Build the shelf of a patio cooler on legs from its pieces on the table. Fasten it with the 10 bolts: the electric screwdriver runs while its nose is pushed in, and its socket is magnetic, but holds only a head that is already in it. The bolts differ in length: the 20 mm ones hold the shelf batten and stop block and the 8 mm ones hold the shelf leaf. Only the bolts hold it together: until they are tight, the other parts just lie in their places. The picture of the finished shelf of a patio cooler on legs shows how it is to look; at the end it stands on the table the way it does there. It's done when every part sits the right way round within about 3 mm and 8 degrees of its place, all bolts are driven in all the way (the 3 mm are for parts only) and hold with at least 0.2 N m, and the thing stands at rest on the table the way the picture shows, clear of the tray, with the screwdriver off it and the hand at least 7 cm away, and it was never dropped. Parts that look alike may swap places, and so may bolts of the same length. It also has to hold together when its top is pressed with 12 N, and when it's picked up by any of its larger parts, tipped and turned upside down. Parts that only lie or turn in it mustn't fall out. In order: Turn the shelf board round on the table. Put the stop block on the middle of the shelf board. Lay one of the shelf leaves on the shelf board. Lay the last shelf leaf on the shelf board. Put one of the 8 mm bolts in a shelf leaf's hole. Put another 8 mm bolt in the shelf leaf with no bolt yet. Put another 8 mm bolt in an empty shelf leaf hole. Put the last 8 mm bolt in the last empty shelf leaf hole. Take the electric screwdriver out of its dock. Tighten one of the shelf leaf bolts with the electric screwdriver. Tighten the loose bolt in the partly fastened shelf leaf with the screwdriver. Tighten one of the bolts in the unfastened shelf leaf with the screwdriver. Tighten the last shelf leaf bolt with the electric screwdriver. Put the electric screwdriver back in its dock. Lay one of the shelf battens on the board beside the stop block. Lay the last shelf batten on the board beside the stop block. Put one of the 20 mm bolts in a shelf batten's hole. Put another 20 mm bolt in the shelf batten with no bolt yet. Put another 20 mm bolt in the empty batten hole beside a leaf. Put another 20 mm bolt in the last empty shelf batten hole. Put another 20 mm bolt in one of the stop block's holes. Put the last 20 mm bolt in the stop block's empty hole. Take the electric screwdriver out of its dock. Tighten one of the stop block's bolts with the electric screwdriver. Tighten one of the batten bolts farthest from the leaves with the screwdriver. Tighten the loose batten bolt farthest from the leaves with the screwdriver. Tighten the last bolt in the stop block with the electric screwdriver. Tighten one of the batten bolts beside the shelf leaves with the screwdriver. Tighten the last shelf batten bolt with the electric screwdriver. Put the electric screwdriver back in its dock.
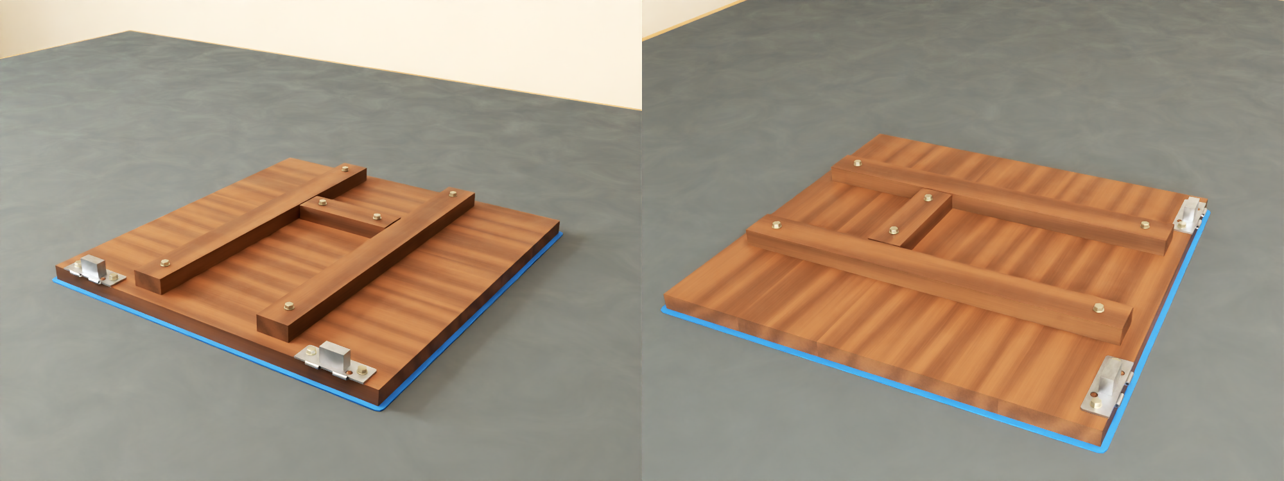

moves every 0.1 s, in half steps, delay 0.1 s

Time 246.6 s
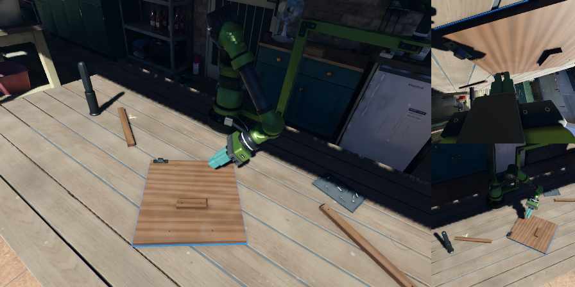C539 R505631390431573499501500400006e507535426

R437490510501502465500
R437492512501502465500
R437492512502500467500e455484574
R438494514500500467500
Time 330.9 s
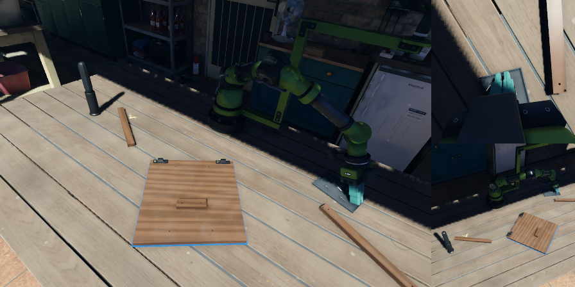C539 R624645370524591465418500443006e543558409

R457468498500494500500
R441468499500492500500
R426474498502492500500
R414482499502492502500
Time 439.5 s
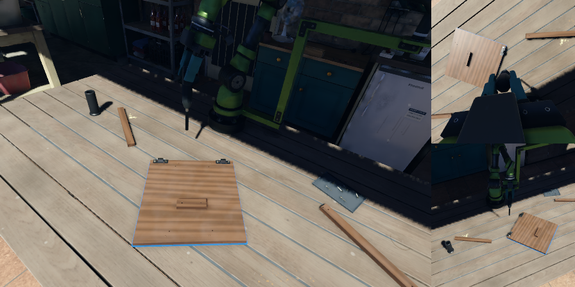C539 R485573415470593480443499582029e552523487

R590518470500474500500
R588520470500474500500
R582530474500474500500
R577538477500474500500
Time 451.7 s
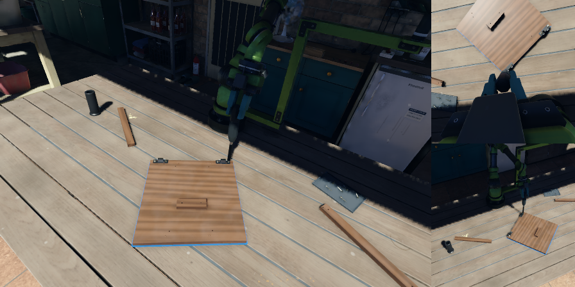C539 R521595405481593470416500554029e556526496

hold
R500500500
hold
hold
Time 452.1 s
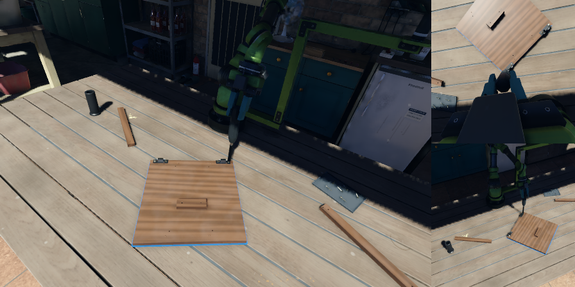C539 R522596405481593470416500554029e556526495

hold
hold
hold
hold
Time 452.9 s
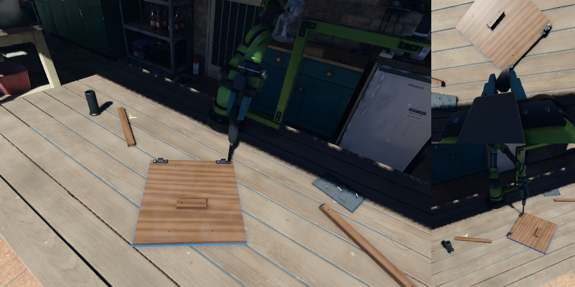C539 R521596405481594470416500554029e555526495

R497498496
R497498495
hold
hold
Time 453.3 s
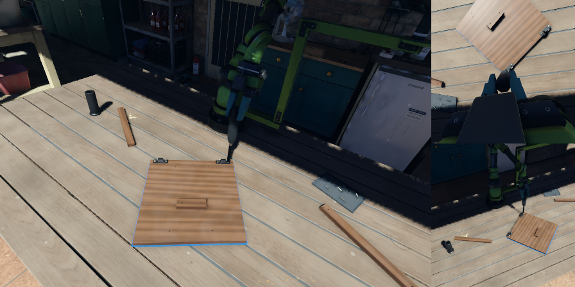C539 R521596404481593470416500553029e555526494

hold
R503498504
R505498505
hold
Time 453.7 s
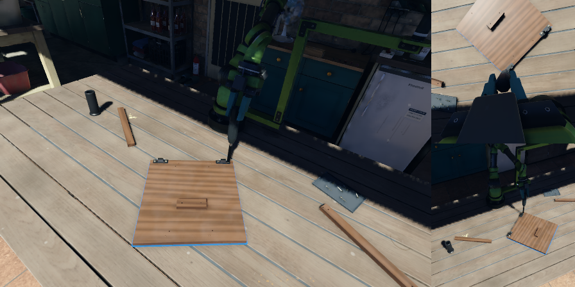C539 R521596405481593470416500553029e555526495

hold
hold
hold
hold
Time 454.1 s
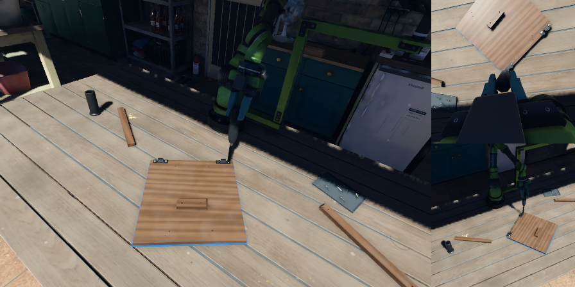C539 R522596405481593470416500554029e555526495

hold
hold
hold
R500502500
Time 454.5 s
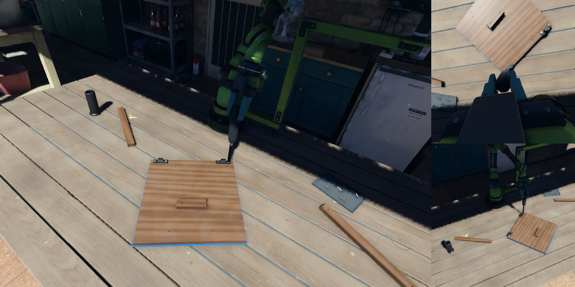C539 R522596405481593470416500554029e555526495

R500506500
R500506500
R500506500
hold
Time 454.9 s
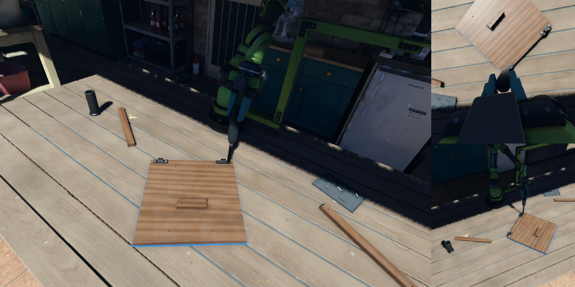C539 R522597405480593470415499553029e555526495

R500506502
R500506502
hold
R500506500
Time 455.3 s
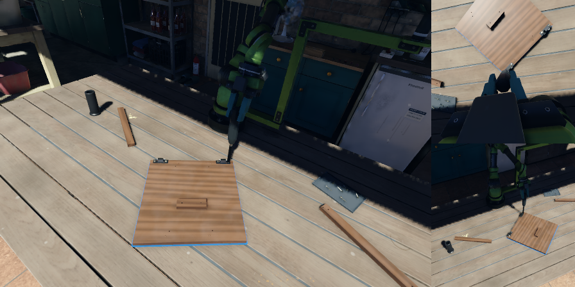C539 R522597405480593470415499553029e555526495

R500508500
hold
hold
hold
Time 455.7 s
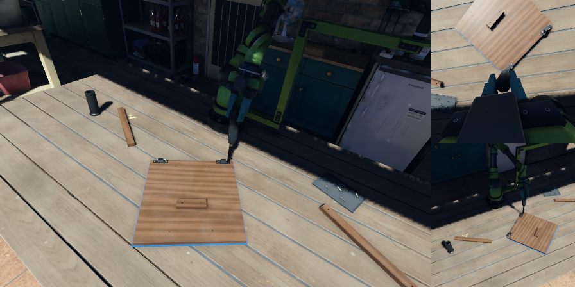C539 R521597405480593470416499553029e555526495

hold
hold
hold
hold
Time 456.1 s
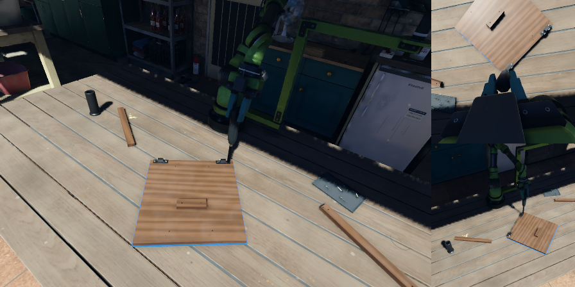C539 R521597405480593470415499553029e555526495

hold
Re460484506
hold
hold
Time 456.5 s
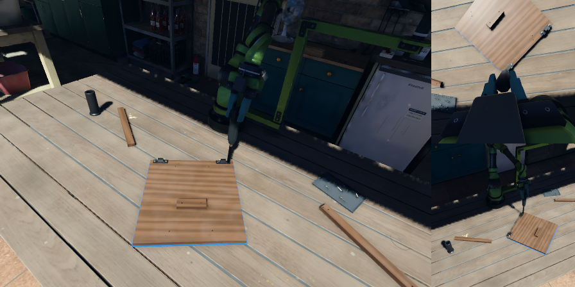C539 R522597405480593470415499553029e552525495

hold
hold
R500506502
R500508502
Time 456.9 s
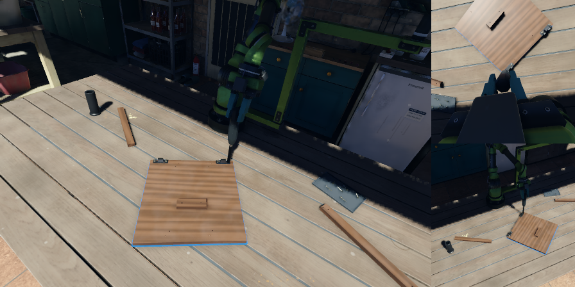C539 R521598405480593470416499553029e550524495

hold
hold
R500506500
R500508500
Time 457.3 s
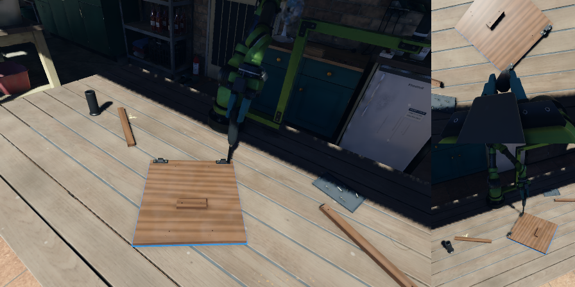C539 R521598405480593470416500554029e550524496

hold
hold
hold
R500508500
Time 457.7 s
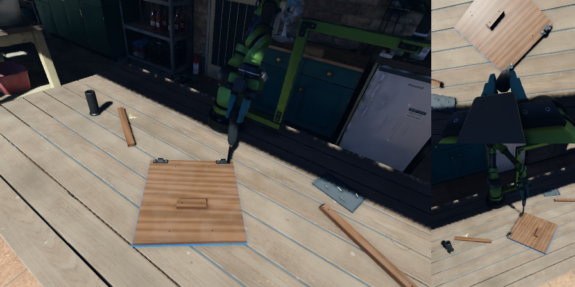C539 R521598405480593470416500554029e550524495

hold
hold
hold
hold
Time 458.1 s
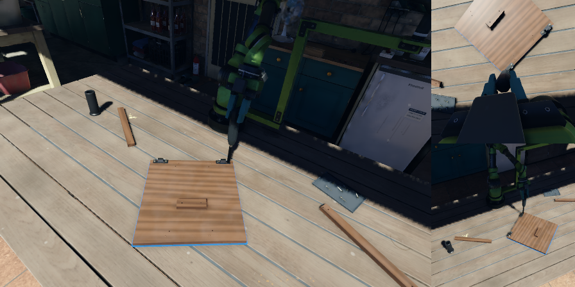C539 R521598405480593470415499553029e550524495

R500508502
hold
hold
hold
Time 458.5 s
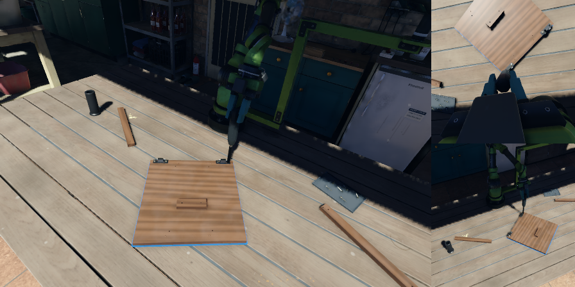C539 R521598405480593470416500554029e550524495

hold
hold
hold
hold
hold
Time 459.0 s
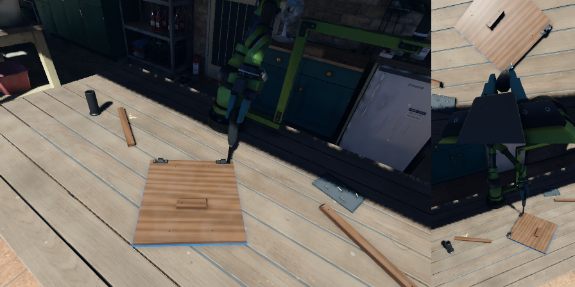C539 R521598405480593470416500554029e550524495

hold
hold
hold
hold
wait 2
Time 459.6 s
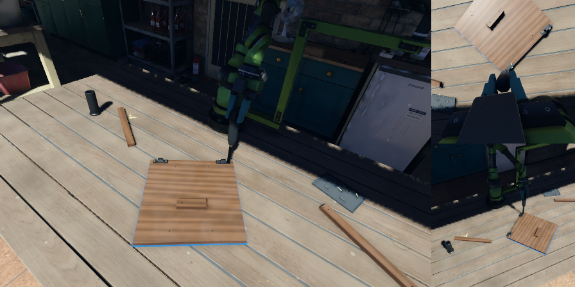C539 R521598405480593470416500554029e550524495

Re451484501
hold
hold
hold
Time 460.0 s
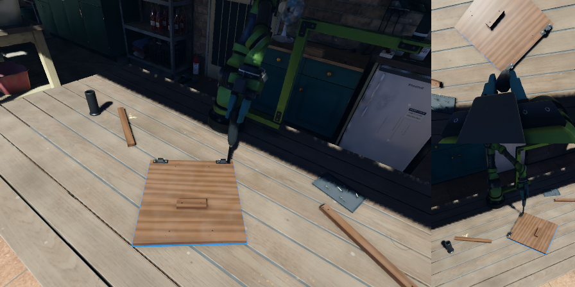C539 R522598405480593470415499553029e544522496

hold
hold
hold
hold
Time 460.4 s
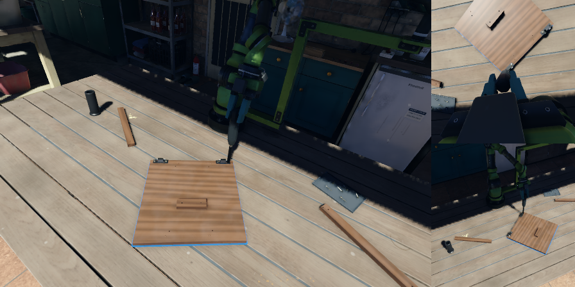C539 R521598405480593470416500554029e544522496

hold
hold
hold
R500504500
R500500500
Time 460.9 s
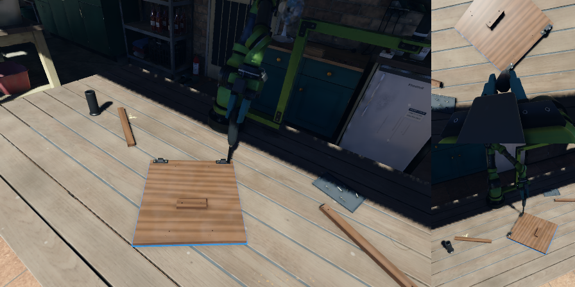C539 R521598405480593470416500554029e544522496

R500488500
R500476502
R496464499
R487456496
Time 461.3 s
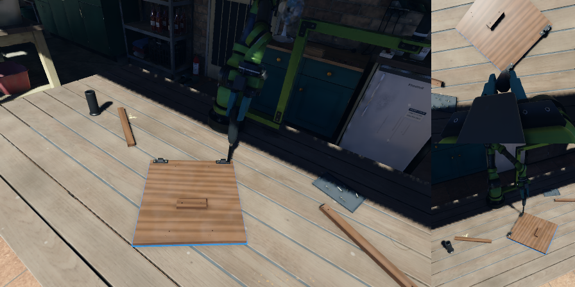C539 R521596405481593470416500554029e545522497

R478462494
R470472494
R466484494
R468496494
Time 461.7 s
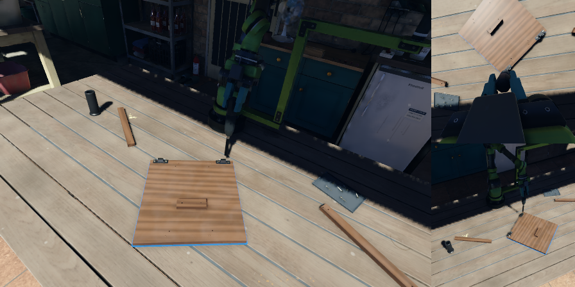C539 R517588404481593470415500553029e544522497

R476504494
R487506498
R494504501
hold
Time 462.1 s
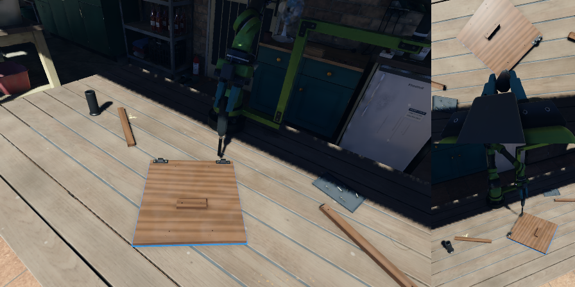C539 R512588403481593470416500554029e542521495

hold
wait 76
R500502500
R500510502
R503520504
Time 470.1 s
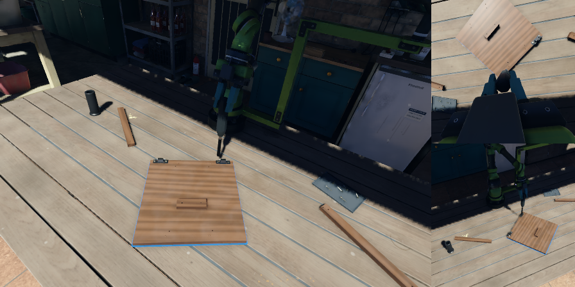C539 R511589403481593470416500554029e542521495

R505526503
R503526504
R500518502
R500510502
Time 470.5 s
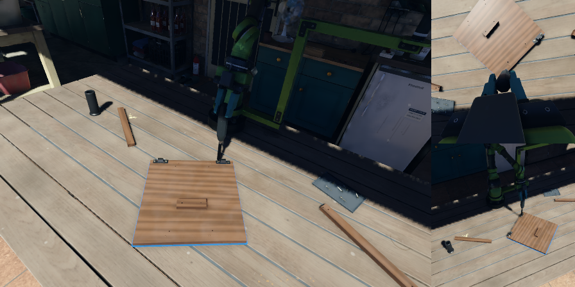C539 R512594404481593470416500554029e542521494

R500506500
R500504500
hold
hold
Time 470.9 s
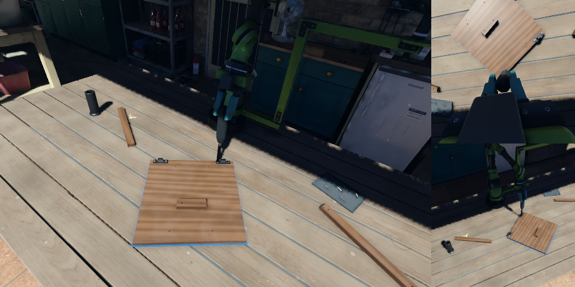C539 R512596404480593470416499554029e542521494

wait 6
R500504500
R500506500
hold
hold
R498506500
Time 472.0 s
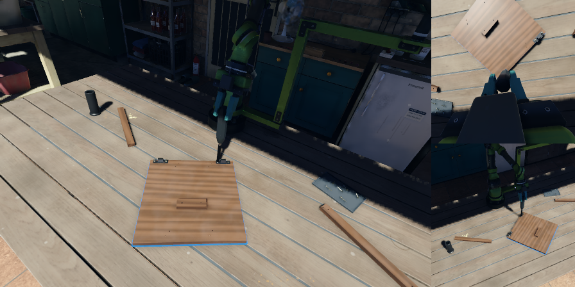C539 R512596404480593470416500554029e542521494

hold
hold
hold
R502506502
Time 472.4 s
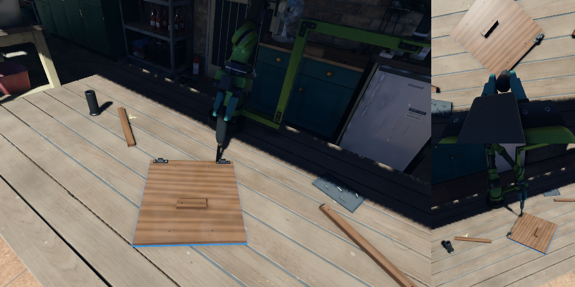C539 R512597404480593470416499554029e542521494

hold
hold
R500506500
hold
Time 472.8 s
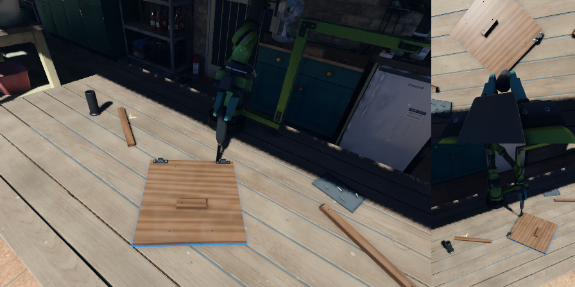C539 R512597404480593470416499554029e542521494

hold
hold
hold
hold
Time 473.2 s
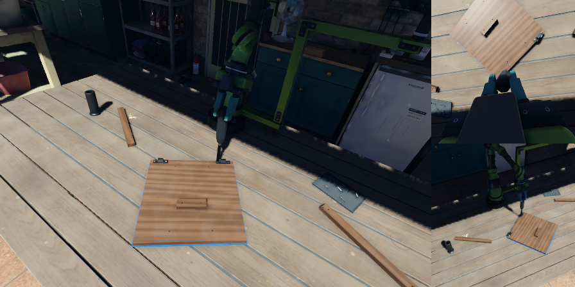C539 R512597404481593470416500554029e542521494

hold
Re485496499
hold
hold
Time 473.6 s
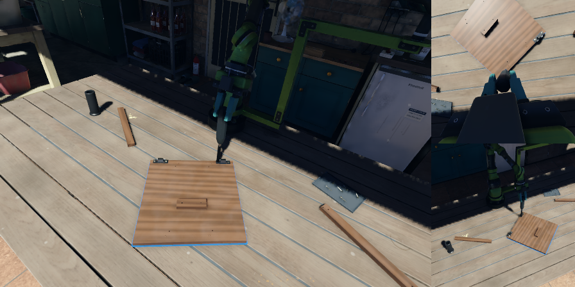C539 R512597404480593470416500554029e541520494

hold
R500504500
hold
R500506500
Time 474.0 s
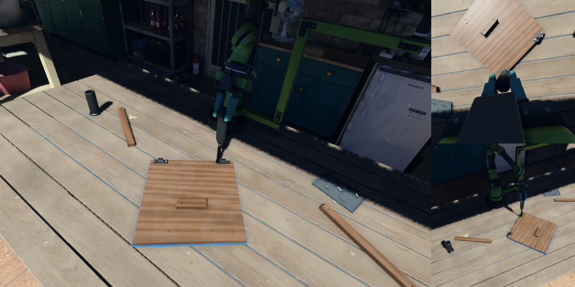C539 R512597404481593470416500554029e540520494

hold
hold
R500506500
hold
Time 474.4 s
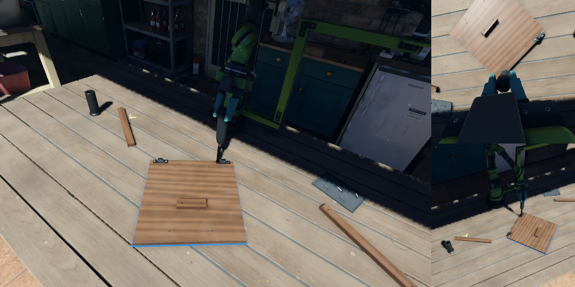C539 R512597404481593470416500554029e540520494

hold
hold
hold
R500506500
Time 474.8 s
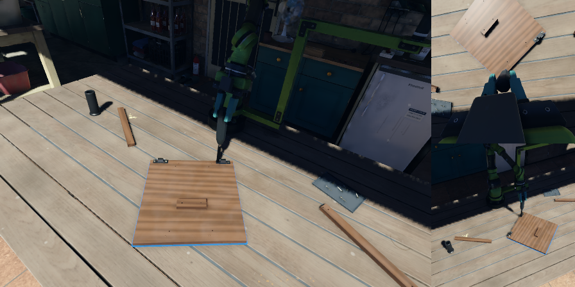C539 R512598404481593470416500554029e540520494

hold
hold
hold
hold
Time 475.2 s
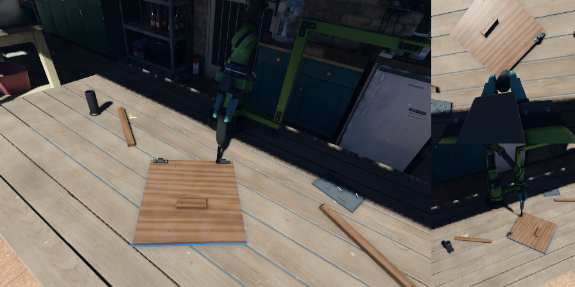C539 R512598404480593470416500554029e540520494

hold
hold
hold
hold
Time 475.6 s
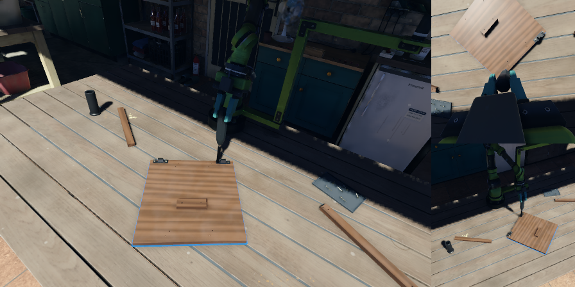C539 R512598404480593470416500554029e540520494

hold
R500506500
hold
hold
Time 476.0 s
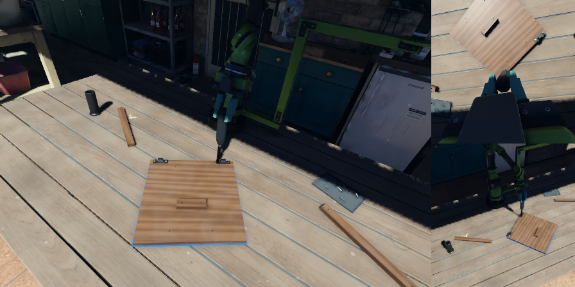C539 R512598404481593470415500553029e540520494

R500506500
hold
hold
hold
hold
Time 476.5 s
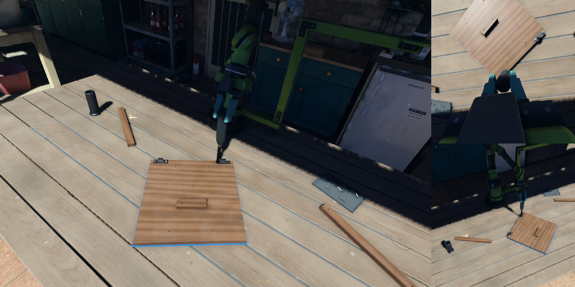C539 R512598404480593470416500553029e540520493

R500506500
hold
hold
hold
hold
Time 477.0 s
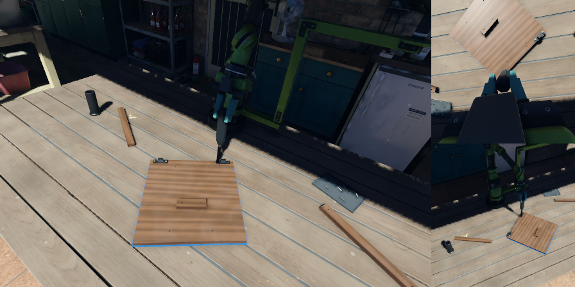C539 R512598404480593470416499554029e540520493

hold
hold
hold
hold
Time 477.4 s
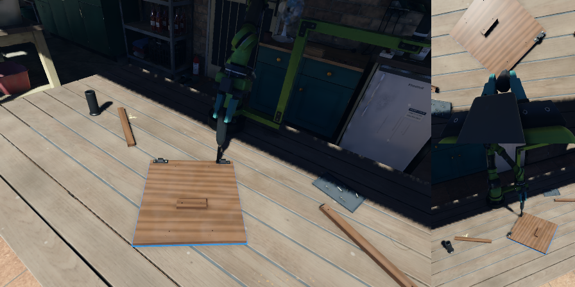C539 R512598404480593470416499554029e540520493

hold
hold
Re481496498
hold
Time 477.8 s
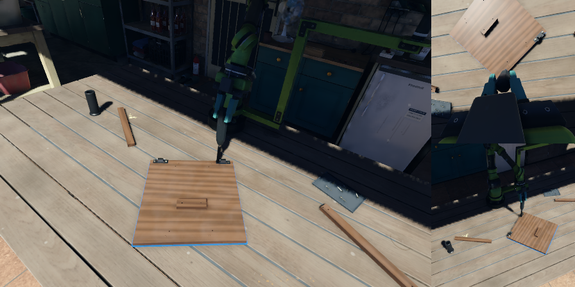C539 R512598404480593470416499554029e540520493

hold
hold
hold
hold
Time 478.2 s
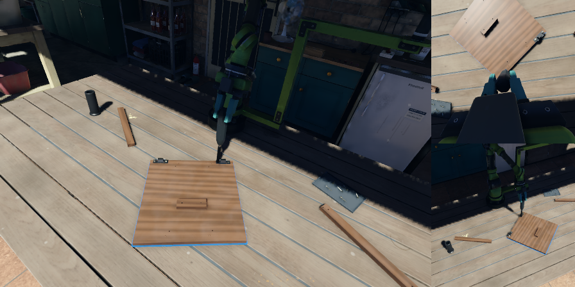C539 R512598404480593470416499554029e538520494

hold
hold
hold
hold
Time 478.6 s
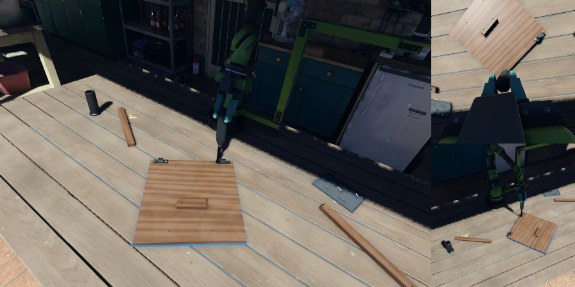C539 R512598404480593470416499554029e538520494

hold
R500500500
R500488500
R498474500
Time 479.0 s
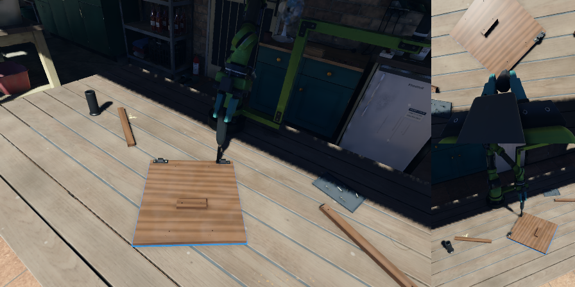C539 R512597404480593470416499554029e538520494

R494460499
R481452496
R464454493500500500500
R447462492
